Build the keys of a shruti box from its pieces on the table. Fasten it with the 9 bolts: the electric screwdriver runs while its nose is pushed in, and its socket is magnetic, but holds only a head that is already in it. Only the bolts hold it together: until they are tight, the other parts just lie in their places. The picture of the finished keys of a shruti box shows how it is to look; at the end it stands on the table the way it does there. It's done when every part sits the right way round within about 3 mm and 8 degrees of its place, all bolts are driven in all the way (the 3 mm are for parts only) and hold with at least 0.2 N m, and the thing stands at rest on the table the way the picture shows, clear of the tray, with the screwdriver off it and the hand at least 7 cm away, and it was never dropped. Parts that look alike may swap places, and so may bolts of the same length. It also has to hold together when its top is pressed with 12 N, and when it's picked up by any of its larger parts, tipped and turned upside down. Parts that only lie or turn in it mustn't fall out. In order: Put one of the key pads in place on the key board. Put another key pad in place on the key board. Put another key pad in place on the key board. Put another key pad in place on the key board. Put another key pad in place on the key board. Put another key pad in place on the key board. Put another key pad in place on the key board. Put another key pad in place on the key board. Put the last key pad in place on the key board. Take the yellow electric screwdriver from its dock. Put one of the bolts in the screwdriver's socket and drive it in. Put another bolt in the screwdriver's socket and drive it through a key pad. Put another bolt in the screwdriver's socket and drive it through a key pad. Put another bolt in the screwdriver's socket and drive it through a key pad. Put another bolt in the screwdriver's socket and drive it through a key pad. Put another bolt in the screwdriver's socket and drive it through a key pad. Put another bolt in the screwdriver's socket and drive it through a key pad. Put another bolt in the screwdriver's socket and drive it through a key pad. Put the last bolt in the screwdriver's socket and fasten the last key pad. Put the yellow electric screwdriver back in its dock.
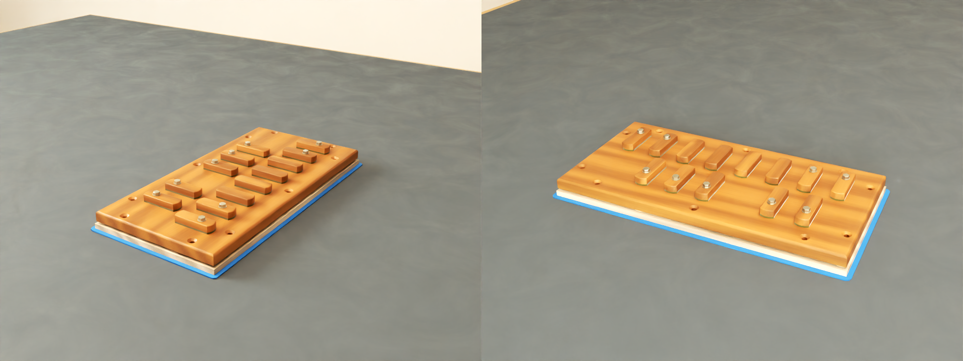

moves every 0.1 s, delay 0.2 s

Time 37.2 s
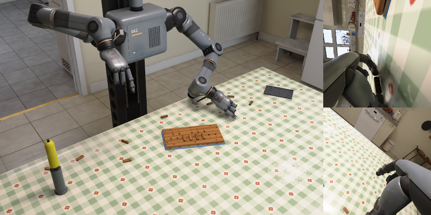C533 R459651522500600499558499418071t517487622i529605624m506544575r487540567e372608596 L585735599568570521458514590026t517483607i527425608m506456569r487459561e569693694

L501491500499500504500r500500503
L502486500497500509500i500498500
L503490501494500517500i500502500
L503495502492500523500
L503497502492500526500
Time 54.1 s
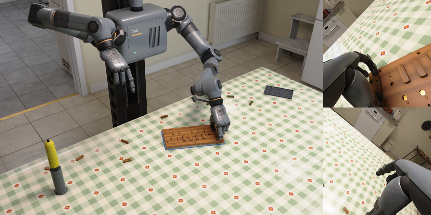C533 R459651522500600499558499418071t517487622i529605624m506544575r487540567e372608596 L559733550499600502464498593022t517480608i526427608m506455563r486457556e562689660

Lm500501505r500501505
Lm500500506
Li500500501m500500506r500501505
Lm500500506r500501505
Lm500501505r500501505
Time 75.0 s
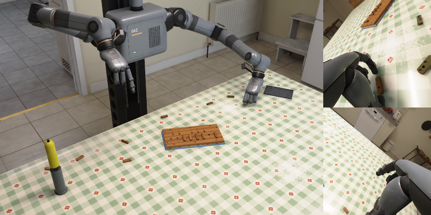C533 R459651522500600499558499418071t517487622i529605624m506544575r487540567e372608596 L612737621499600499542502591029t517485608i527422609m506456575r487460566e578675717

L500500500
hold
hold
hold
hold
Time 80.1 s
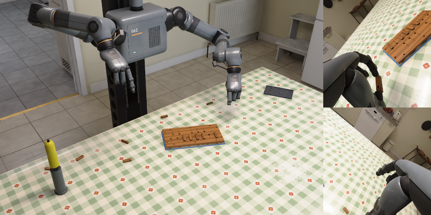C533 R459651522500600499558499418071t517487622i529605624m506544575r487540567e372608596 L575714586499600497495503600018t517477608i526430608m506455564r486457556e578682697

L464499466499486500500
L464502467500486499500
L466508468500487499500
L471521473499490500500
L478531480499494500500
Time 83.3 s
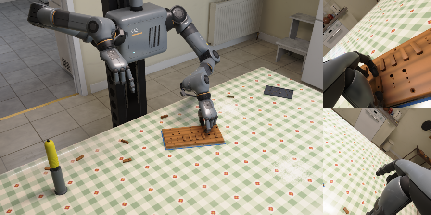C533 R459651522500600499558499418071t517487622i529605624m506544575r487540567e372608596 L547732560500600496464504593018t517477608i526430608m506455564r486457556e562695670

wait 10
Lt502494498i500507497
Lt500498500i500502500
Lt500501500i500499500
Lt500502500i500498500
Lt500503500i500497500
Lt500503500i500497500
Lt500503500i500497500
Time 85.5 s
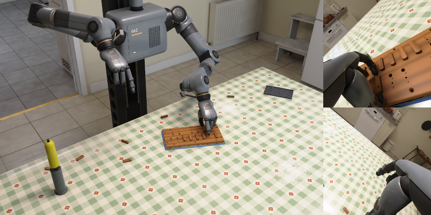C533 R459651522500600499558499418071t517487622i529605624m506544575r487540567e372608596 L547733560500600496464504593025t517482608i527426608m506456568r487459560e562695670

Lm500501504r500500503
Lm500500503
hold
hold
hold
hold
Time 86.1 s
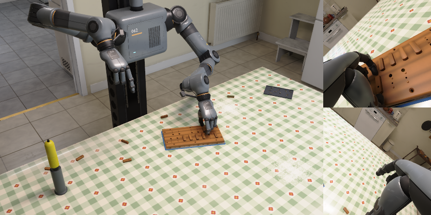C533 R459651522500600499558499418071t517487622i529605624m506544575r487540567e372608596 L547733560500600496464504593025t517483608i527426608m506456575r487460567e562695670

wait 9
L500497501e504497500
L501486505
L502475511500503500500i500499501
L505469522501510500500
L508470532501517500500t501501500
L511479540501524500500i500499500
L512490545501529500500
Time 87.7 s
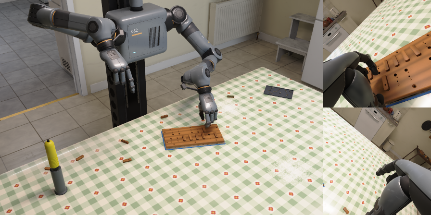C533 R459651522500600499558499418071t517487622i529605624m506544575r487540567e372608596 L548722567500600496473504596026t517483608i527425609m506456575r487460567e569691677

L511496547501532500500t500501500
L510498546501532501500i500499500
L510499546501532501500
L510499545501531500500t500501500i500499500
L510500545501531500500i500499500
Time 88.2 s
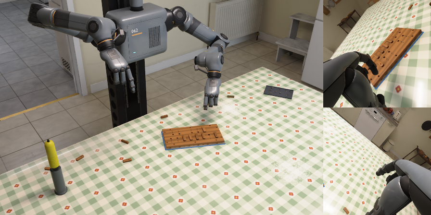C533 R459651522500600499558499418071t517487622i529605624m506544575r487540567e372608596 L554717590499600497527503596027t517484608i527424609m506456575r487460567e580677703

L509504545501531500500t500501500i500499500
L509514542501527500500t500501500
L509523537501521501500
L507528525501512501500
L504527514
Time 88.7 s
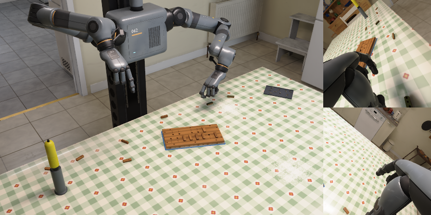C533 R459651522500600499558499418071t517487622i529605624m506544575r487540567e372608596 L559721612499600498572502569029t517485608i527423609m506456575r487460567e582665717

L501517506
hold
hold
hold
hold
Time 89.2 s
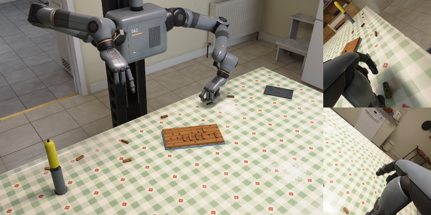C533 R459651522500600499558499418071t517487622i529605624m506544575r487540567e372608596 L560730617498600499577502564029t517485608i527422609m506456575r487460567e580667719

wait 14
L501502501
L501504501
L501505501
L501506501
L501506501
L501505501
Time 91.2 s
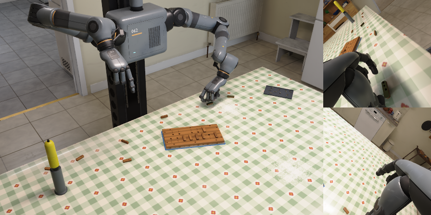C533 R459651522500600499558499418071t517487622i529605624m506544575r487540567e372608596 L561732618498600499577502564029t517485608i527422609m506456575r487460567e580667719

L501505501
L501505501
L500505501
L500505501
L500506501
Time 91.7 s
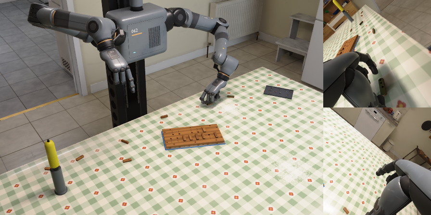C533 R459651522500600499558499418071t517487622i529605624m506544575r487540567e372608596 L561735618498600499577502564029t517485608i527422609m506456575r487460567e580668719

L500506500
L500506500
L500505500
L500505500
L500500500
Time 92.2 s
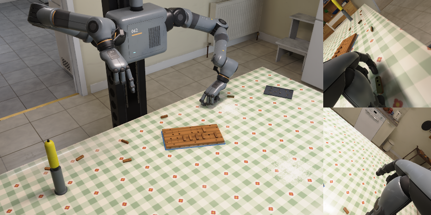C533 R459651522500600499558499418071t517487622i529605624m506544575r487540567e372608596 L561738618498600499577502564029t517485608i527423609m506456575r487460567e579670719

Li500499500
hold
hold
hold
hold
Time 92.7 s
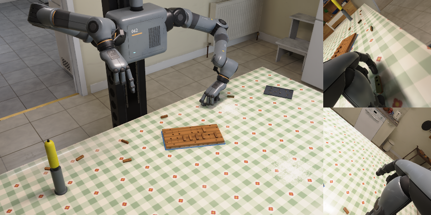C533 R459651522500600499558499418071t517487622i529605624m506544575r487540567e372608596 L561738618498600499577502564030t517485608i527422609m506456575r487460567e579670719

hold
Lt500498500i500503500
Li500502500
L500501500t500496499i500504499m500500497r500500497
Lt500495499i500504499
Lm500500497r500500497
Lt500497500i500503500m500500497r500500497
Lt500497500i500503500m500500497r500500497
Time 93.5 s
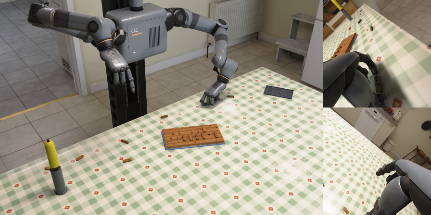C533 R459651522500600499558499418071t517487622i529605624m506544575r487540567e372608596 L561738618498600499577502564023t518481607i526426608m506456572r487459564e579670719

Lm500500497
Lt500497500m500500497r500500497
L499497501496500498500i500503500m500500497
L499493501492500495500t500497500m500500497r500499498
L499494502488500492500i500504499
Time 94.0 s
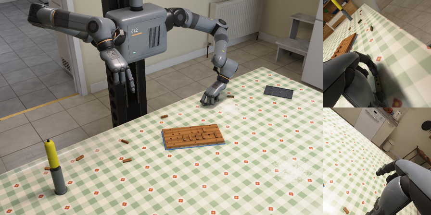C533 R459651522500600499558499418071t517487622i529605624m506544575r487540567e372608596 L561738618499600498577502564020t517479607i526428608m506456568r487459560e579669720

L499496503484500491500t501496499r500499499
L499498503483500491500r500499499
L499498503483500491500
L499499502483500490500
L499500502483500490500t500496499
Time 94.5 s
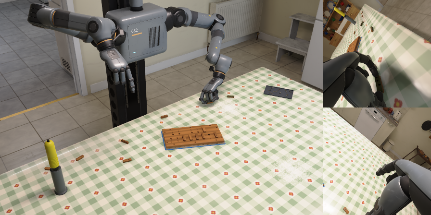C533 R459651522500600499558499418071t517487622i529605624m506544575r487540567e372608596 L561735619513595473577507563018t517478608i526430608m506456566r487458558e575664732

L498501502483500490500
L499501502483500490500
L499502501483500491500
L499503501485500492500
L499503502491500494500
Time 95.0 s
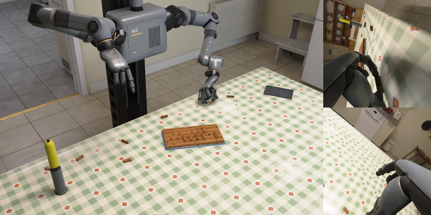C533 R459651522500600499558499418071t517487622i529605624m506544575r487540567e372608596 L561733619529578445579513560018t517477608i526430608m506456566r487458558e566667743

L500503502
L499503502499500500500
L499503503
L498503504500500500500t502497499
L498503504
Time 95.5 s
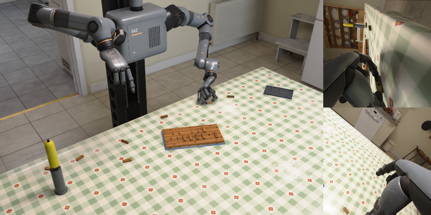C533 R459651522500600499558499418071t517487622i529605624m506544575r487540567e372608596 L561734619534569436580514558018t516477607i526430608m506456566r487458558e562669746

L498502504
L498501503i500503500
Lt500499500i500501500
Lt499500500i500499500
L500501501t499501500
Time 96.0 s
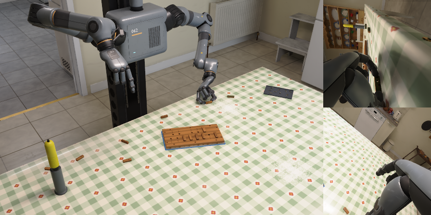C533 R459651522500600499558499418071t517487622i529605624m506544575r487540567e372608596 L560735621534569436580514558018t517478608i526430609m506456566r487458558e561669747

Lt499502500i500498500
Lt500503500i501497500
Lt500504500i501495500
hold
Li500495501
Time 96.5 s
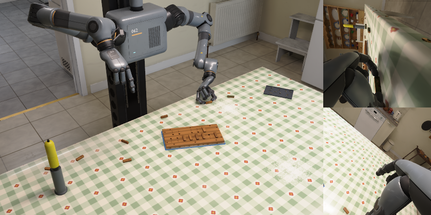C533 R459651522500600499558499418071t517487622i529605624m506544575r487540567e372608596 L560735621534569436580514558022t516480608i526428608m506456566r487458558e561669747

Lt500502500
L500499500t500503500i500496501m500500501r500500501
L500493499503500501500t501504500i500495501m500500505r500501504
L500486498506500503500i500496501m500500506r500502506
L501487497512500507500t501501500i500500501m500500506r500502506e520482487
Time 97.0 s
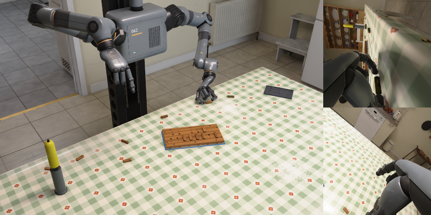C533 R459651522500600499558499418071t517487622i529605624m506544575r487540567e372608596 L560734621533571437580514558029t516484607i527421609m506456567r487458559e561668747

L502493497519500511500i500502500m500500505r500501505
L502496497524500514500e532479469
L503497497525500514500
L502498497525500514500r500500501
L501498497524500514500
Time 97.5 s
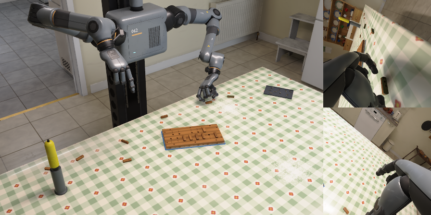C533 R459651522500600499558499418071t517487622i529605624m506544575r487540567e372608596 L560732621517592466578508562030t517485608i527422609m506456574r487460566e574659735

L500498497521501512500
L501498497517501510500
L500499498510500506500
hold
hold
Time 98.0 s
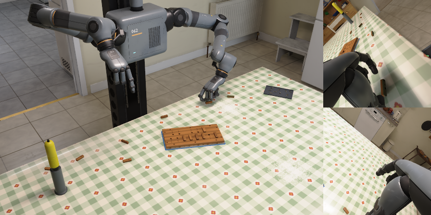C533 R459651522500600499558499418071t517487622i529605624m506544575r487540567e372608596 L560732621498600499577502563029t517485608i527422609m506456575r487460567e580665721

hold
L501500500
hold
hold
hold
